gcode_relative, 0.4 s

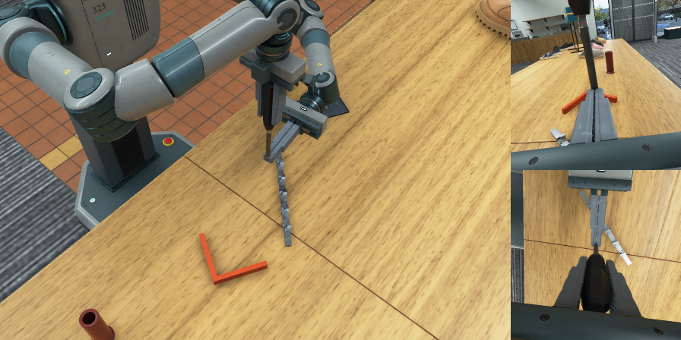R 625 -7 300, -1 0 -100, 100 0 -1, 29. L 623 4 146, 8 -99 -11, -100 -9 0, 1. Base. Camera 1058 -569 1020, -39 47 -79, 76 65 0

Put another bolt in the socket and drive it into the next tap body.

T1 G91 G1 X1.2 Y-1.3 Z0.3 A-0.2 B-0.4 C-16.3 S19.5
T2 G91 G1 X0.0 Y0.0 Z0.0 A0.0 B0.0 C0.0 S0.0
